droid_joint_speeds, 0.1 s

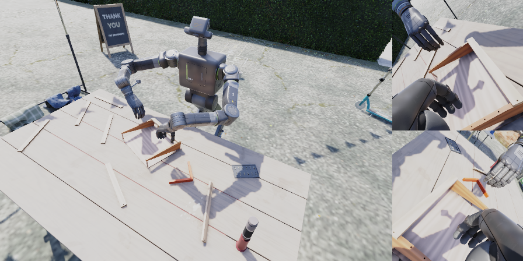R joints 65 60 -61 105 101 -68 -41, 437 -212 154, 0 0 -100, 20 98 0, 47, tips 15 16 125, 21 78 125, 4 78 125, -12 78 122, -28 80 109. L joints 74 25 -60 67 100 -88 -66, 531 87 161, 0 0 -100, 25 97 0, 47, tips 15 -16 125, 21 -78 125, 4 -78 125, -12 -78 122, -28 -80 109. Torso joints 273. Base. Camera 1210 611 948, -68 -35 -65, -50 87 5

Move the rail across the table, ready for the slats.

[0.00, 0.00, 0.00, 0.00, 0.00, 0.00, 0.00, 0.51, 0.000, 0.000, 0.000, 0.000, 0.000, 0.000, 0.000, 0.000, 0.000, 0.000, 0.000, 0.000, 0.000, 0.000, 0.000, 0.06, -0.23, -0.04, -0.33, 0.02, -0.21, -0.42, 0.51, 0.000, 0.000, 0.000, 0.000, 0.000, 0.000, 0.000, 0.000, 0.000, 0.000, 0.000, 0.000, 0.000, 0.000, 0.000, 0.000, 0.000, 0.000, 0.00]
